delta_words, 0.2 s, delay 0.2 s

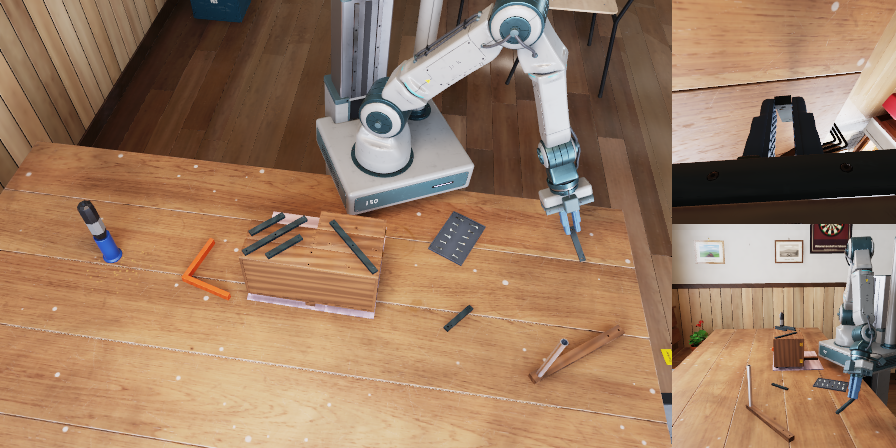R 590 1089 815, 37 87 -32, 93 -35 12, 13. Base. Camera 1937, 0 80 60, 100 0 0

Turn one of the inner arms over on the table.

R left 9 up 20 away 22 tipaway 25 cw 8 tipright 6 close 4 B500500500
